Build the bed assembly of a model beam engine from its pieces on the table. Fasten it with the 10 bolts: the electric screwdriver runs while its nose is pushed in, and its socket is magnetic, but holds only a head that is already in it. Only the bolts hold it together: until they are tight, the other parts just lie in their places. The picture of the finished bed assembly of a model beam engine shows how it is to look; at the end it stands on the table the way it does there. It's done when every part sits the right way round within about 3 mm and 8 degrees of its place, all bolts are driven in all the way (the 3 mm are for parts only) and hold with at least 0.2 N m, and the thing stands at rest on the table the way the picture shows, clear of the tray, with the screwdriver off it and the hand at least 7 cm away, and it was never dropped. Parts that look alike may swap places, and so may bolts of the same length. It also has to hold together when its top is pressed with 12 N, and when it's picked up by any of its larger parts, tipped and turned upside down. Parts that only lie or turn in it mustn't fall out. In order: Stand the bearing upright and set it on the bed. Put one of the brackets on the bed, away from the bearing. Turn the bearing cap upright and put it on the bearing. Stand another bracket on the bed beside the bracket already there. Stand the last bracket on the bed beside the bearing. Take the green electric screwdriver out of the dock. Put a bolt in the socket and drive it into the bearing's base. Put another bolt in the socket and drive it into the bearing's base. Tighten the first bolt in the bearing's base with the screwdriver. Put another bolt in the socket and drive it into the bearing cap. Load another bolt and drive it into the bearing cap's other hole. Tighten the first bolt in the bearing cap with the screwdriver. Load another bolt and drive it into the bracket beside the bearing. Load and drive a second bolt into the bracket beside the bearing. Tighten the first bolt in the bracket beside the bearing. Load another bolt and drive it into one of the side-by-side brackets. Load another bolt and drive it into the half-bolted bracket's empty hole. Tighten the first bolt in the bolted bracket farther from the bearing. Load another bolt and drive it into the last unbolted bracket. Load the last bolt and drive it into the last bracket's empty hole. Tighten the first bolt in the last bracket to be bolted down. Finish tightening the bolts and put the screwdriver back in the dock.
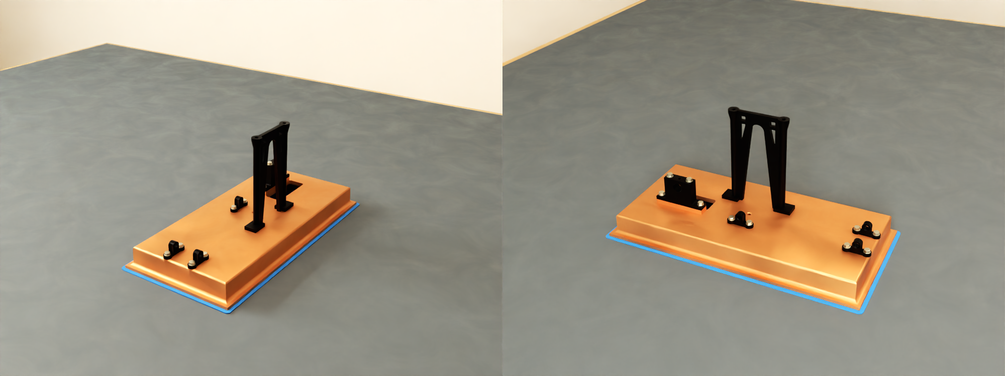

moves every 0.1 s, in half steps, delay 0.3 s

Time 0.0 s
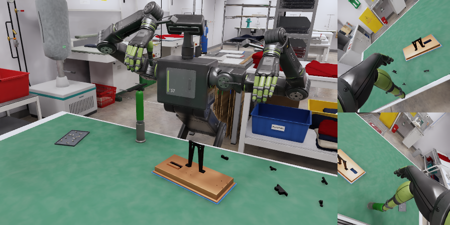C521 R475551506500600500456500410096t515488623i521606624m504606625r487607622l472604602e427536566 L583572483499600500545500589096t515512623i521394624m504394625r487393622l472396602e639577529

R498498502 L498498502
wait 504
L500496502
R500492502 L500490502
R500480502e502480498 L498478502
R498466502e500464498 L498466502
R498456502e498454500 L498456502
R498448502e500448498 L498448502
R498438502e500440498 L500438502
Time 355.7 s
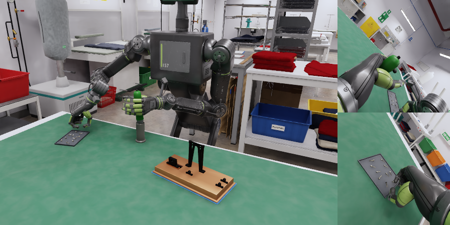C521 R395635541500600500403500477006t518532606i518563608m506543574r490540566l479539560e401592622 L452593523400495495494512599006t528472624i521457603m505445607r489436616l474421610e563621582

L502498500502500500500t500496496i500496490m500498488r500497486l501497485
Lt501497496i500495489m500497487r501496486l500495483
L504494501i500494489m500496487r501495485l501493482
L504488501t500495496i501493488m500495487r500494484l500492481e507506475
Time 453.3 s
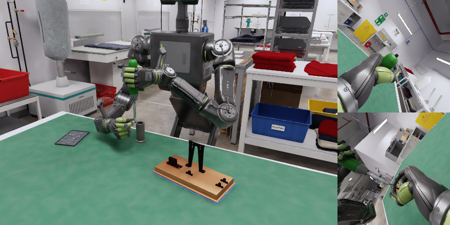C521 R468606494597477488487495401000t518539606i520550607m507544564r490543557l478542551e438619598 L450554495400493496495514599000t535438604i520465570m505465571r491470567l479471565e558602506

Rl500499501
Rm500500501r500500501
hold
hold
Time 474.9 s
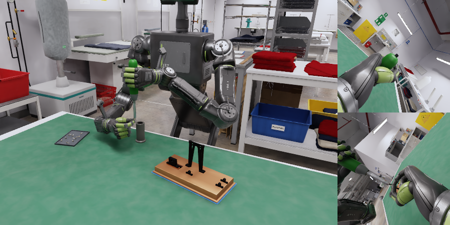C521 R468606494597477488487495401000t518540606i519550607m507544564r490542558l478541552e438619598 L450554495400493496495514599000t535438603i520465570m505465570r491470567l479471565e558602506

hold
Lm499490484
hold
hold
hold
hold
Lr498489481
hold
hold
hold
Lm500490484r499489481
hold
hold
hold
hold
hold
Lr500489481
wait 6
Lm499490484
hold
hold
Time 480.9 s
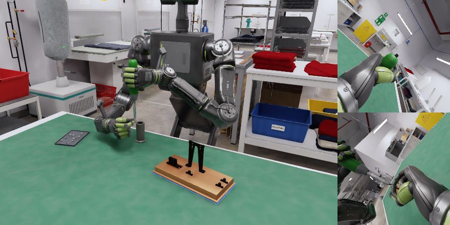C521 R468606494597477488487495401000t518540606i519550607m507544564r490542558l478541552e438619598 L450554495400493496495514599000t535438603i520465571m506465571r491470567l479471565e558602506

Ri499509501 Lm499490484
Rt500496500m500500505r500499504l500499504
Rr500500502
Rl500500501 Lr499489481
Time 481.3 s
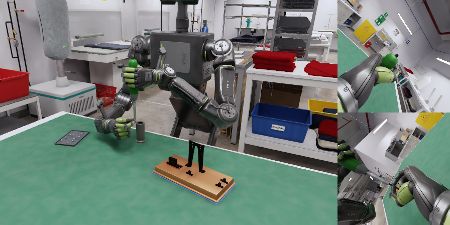C521 R468606494597477488487495401000t518535607i519558608m506543571r490540563l479539557e438619598 L450554495400493496495514599000t535438603i520465570m506465571r491470567l479471565e558602507

R496500501
R484508499500500502500
R473512493501502506500
R474506475505504517500
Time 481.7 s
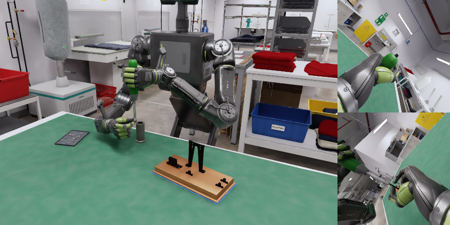C521 R468606494597477488487495401004t518533606i518561608m507543574r490540566l479539560e438619598 L450554495400493496495514599000t535438603i520465571m505465571r491470567l479471565e558602507

R482496456509504528500 L504494501500500500500
R490488445510504534500e448464460 L509484496497498506500
R492488442512506535500 L518472493495498515500
R494488442512508535500 L525458488494498523500
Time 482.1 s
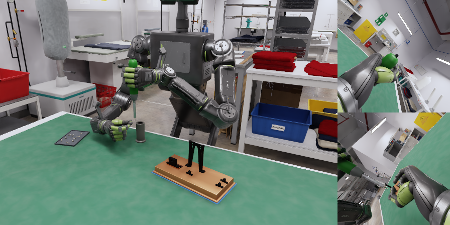C521 R462608490598486486485496401004t518533606i518561608m507543574r490540566l479539560e433616593 L450554495400492496495514599000t535438603i520465571m505465571r491470567l479471565e558602507

R496486444510506534500 L531448487493498529500
R498486445510506534500 L533446486490498533500
R500488443512506535500 L533450486490500533500
R500488443510506534500 L535452488488502532500
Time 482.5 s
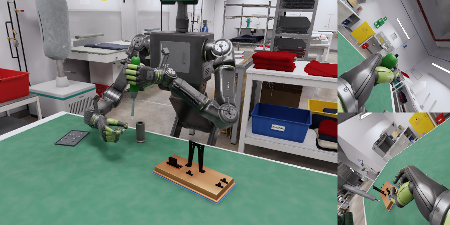C521 R460607477597513482482501402004t518533606i518561608m507543574r490540566l479539560e423607583 L454547492403478495491516598000t535438603i520465571m505465571r491470567l479471565e560604509

R498488445510506534500 L540454495484504532500
R498486445510506534500 L541458499480508529500
R496486444510508534500 L540464501479512525500m500490484
R498486445510508532500 L538474505476516518500
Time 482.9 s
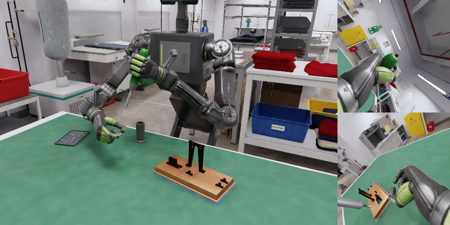C521 R459606464590539481477504403004t518533606i518561608m507543574r490540566l479539560e418596571 L462535489411453498487522597000t535438603i520464571m505465571r491470567l479471565e560609514

R500486447510506532500 L535486506474518509500e517510517
R502488445510506534500 L526502505476520498500
R501490441510506534500 L520514502480522488500
R500488443510506532500 L516528493486518477500
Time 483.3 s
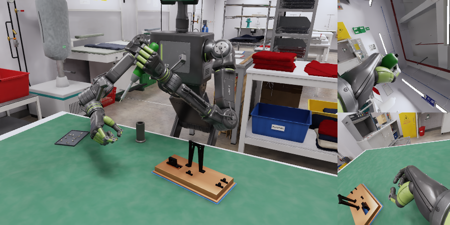C521 R458605451576562481472506404004t518533606i518561608m507543574r490540566l479539560e420584557 L471528490422440516491536593000t535438603i520464571m506465571r491470567l479471565e563612520

R501488449509504530500 L513542482491512470500
R501490464506504523500 L513548474500506467500
R498492479505504515500e534454470 L512548470504498466500
R498494491502502509500 L507544471507494471500i502491488
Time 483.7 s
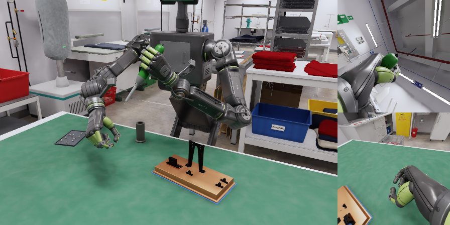C521 R457603438558580484467506406004t518533606i518561608m507543574r490540566l479539560e430570543 L474535489419453534509547588000t535438603i520464571m506465570r491470567l479471565e582601509

L507540471509492475500e458574572
L512542466511486476500m499490484
L520548455515480476500i501491488
L528550446516476479500
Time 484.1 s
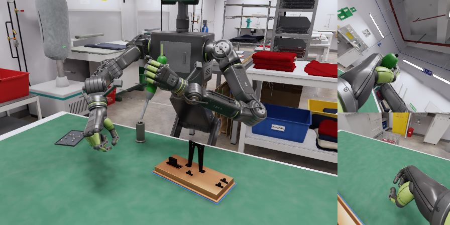C521 R456603433550586486464506407004t518533606i518561608m507543574r490540566l479539560e435564539 L477546482410471531518540590000t536438603i520464571m506465570r491470567l479471565e584607517

L533550441515474482500
L537548442515472486500r499488482
L540544446514470488500
L542544451512468492500
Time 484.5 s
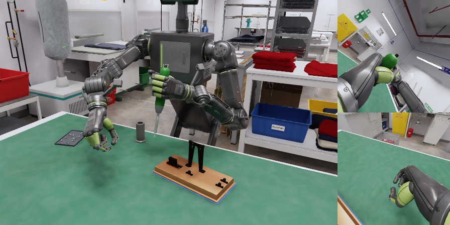C521 R456603433550586486464505407004t518533606i518561608m507543574r490540566l479539560e435564539 L482558470402484514510527596000t536438603i520464571m505465570r491470567l479471565e575617531

L538546458509470494500e480512533
L528544471509478496500
L513534486
L502524498
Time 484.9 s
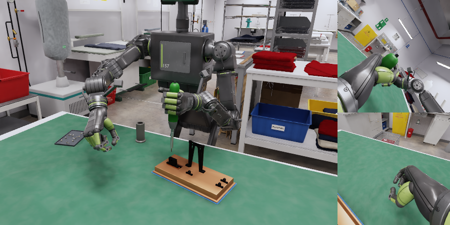C521 R456603433550586486464505407004t518533606i518561608m507543574r490540566l479539560e435564539 L490568458401490493492518598000t536438603i520464571m505465570r491470567l479471565e570620538

hold
hold
L497496504m500490485
hold
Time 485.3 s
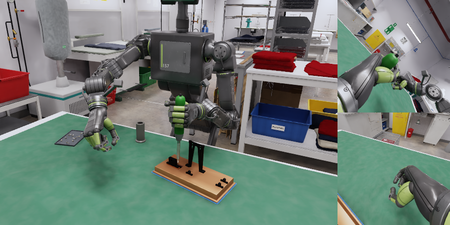C521 R456603433550586486464506407004t518533606i518561608m507543574r490540566l479539560e435564539 L494577453402491484482514597000t536438603i520464571m505465570r491470567l479471565e571621542

hold
hold
hold
hold
Li501491487
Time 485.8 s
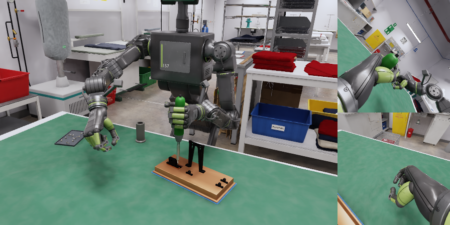C521 R456603433550586486464506407004t518533606i518561608m507543574r490540566l479539560e435564539 L494577453402491484482514597000t536438603i520464571m506465570r491470567l479471565e571621542

hold
Ll500490481
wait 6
Li500491487
hold
hold
hold
Lt499496498
L501496508e504500501
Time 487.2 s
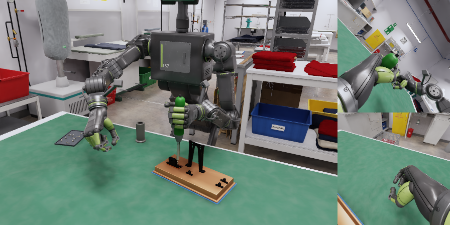C521 R456603433550586486464506407004t518533606i518561608m507543574r490540566l479539560e435564539 L494577453402491484482514597000t535438603i519464570m506465570r491470567l479471565e571621542

L504500513t498495498i501491487r498488483
L504510513t498495497
L501518508
L499514504t499496498
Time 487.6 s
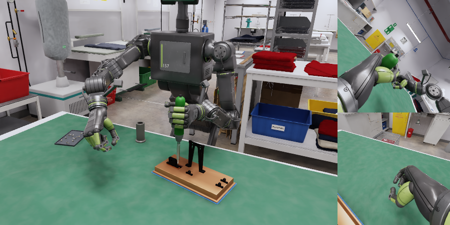C521 R456603433550586486464506407004t518533606i518561608m507543574r490540566l479539560e435564539 L494578453402491483482514597000t535437603i519464571m506465570r491470567l479471565e572621542

Lt499497499
Lt499498499
Li502491487r499488483
hold
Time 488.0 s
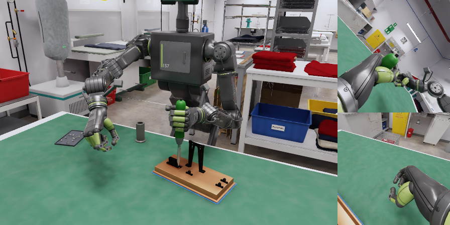C521 R456603433550586486464506407004t518533606i518561608m507543574r490540566l479539560e435564539 L494581454402491484482514597000t535437603i519464571m505465570r491470567l479471565e575621544

Lt499497498
hold
hold
hold
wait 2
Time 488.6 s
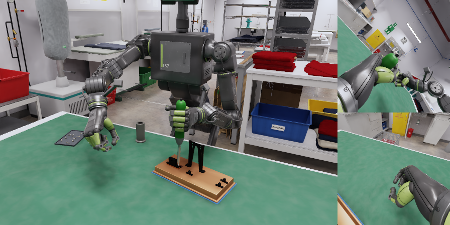C521 R456603433550586486464506407004t518533606i518561608m507543574r490540566l479539560e435564539 L494581454402491484482514597000t535438603i520464570m506465570r491470567l479471565e575621544

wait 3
Lr499488483l500490482
Li501491488
hold
hold
L498498502
L496498501
hold
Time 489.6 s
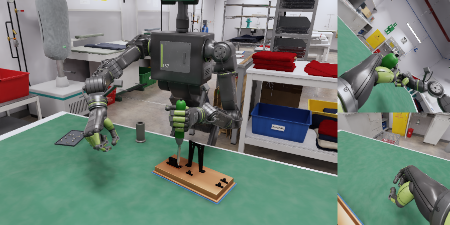C521 R456603433550586486464506407004t518533606i518561608m507543574r490540566l479539560e435564539 L494581454402491484482514597000t535438603i520464571m506465570r491470567l479471565e574621544

hold
L499500504
L499504504i501491487
hold
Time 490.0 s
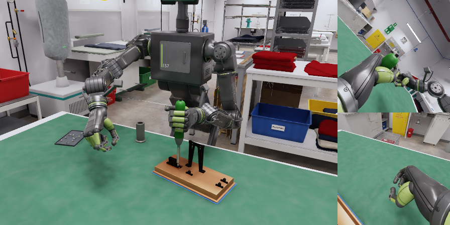C521 R456603433550586486464506407004t518533606i518561608m507543574r490540566l479539560e435564539 L494581454402491484482514597000t535438603i520464571m506465570r491470567l479471565e574621544

hold
hold
hold
hold
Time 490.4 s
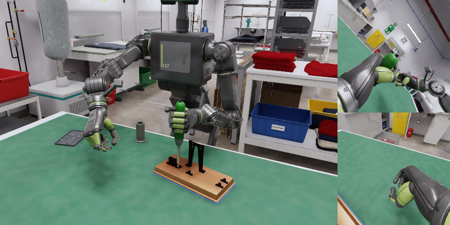C521 R456603433550586486464506407004t518533606i518561608m507543574r490540566l479539560e435564539 L494582454402491484482514597000t535438603i520464571m506465570r491470567l479471565e575621544

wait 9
Lm499490485
hold
hold
hold
hold
L500498502m500490485
L502498500l499490482
hold
L502500502
L499502504l500490482
Lr500488482
L500498502
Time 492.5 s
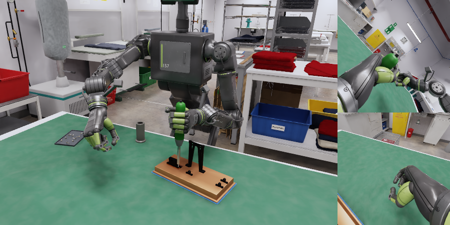C521 R456603433550586486464506407004t518533606i518561608m507543574r490540566l479539560e435564539 L494582454402491484482514597000t535438603i520464571m505465570r491470567l478471565e576621544

L500498502
L500500502
L500502502
L500502502r499488482
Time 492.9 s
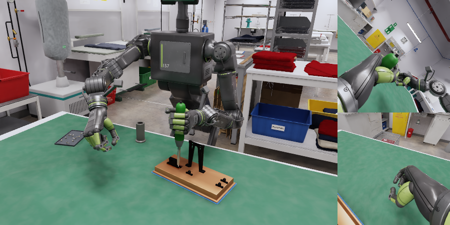C521 R456603433550586486464506407004t518533606i518561608m507543574r490540566l479539560e435564539 L494583454402491484482514597000t535438603i520464571m505465570r491470567l479471565e576621544

hold
hold
hold
hold
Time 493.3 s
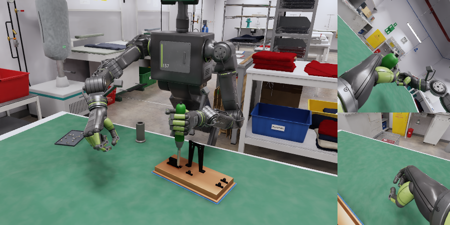C521 R456603433550586486464505407004t518533606i518561608m507543574r490540566l479539560e435564539 L494584454402491483482514597000t535438603i520464571m506465570r492470567l479471565e576621544

Lr498488483
hold
hold
L500496502
L500492502
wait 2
L499496504
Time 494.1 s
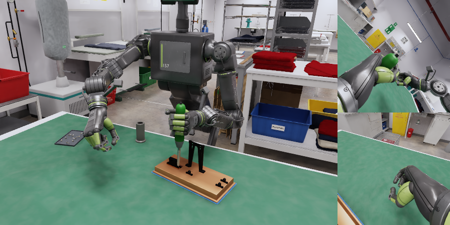C521 R456603433550586486464505407004t518533606i518561608m507543574r490540566l479539560e435564539 L494584454402492483482514597000t535438603i520464571m505465570r491470567l479471565e576621544

L499500504
hold
L498500502
hold
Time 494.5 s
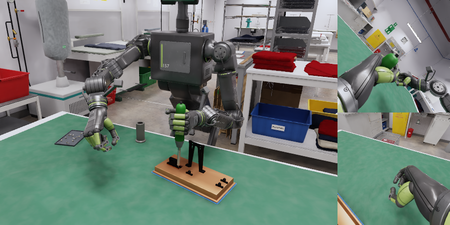C521 R456603433550586486464505407004t518533606i518561608m507543574r490540566l479539560e435564539 L494584454402491483482514597000t535438603i520464571m505465570r491470567l479471565e576621544

L500500502
Lr499488483
Ll500490482
hold
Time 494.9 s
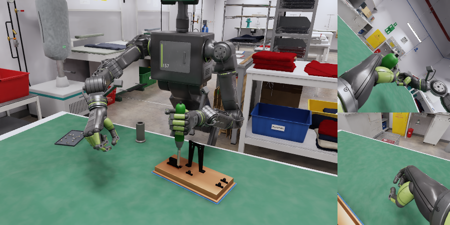C521 R456603433550586486464505407004t518533606i518561608m507543574r490540566l479539560e435564539 L494584454402492483482514597000t535438603i520464571m505465570r491470567l479471565e576621544

hold
L499496504
L501494504
L501494504
hold
L499498504
L497500504
hold
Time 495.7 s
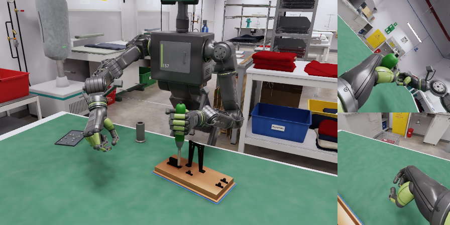C521 R456603433550586486464505407004t518533606i518561608m507543574r490540566l479539560e435564539 L494584454402492483482514597000t535438603i520464571m505465570r491470567l479471565e576621544

hold
L500500502
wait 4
L500496502
L498494502
hold
hold
